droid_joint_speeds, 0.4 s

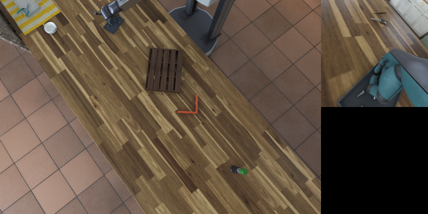R joints 13 73 192 -26 -86 138, 642 -230 -1, 23 -3 -97, -79 -59 -17, 0, tips 18 35 104, 19 60 103, 6 36 87, -8 32 78, -19 32 70. Torso joints 663. Base. Camera 926 781 1434, -11 -17 -98, -79 61 -2

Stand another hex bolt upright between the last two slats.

[0.00, -0.01, 0.001, 0.00, 0.01, 0.00, 1.00, 0.000, 0.009, -0.004, 0.002, -0.007, -0.002, 0.000, -0.002, -0.008, 0.000, -0.002, -0.005, 0.001, 0.000, -0.005, 0.000, 0.000, 0.000, 0.000]
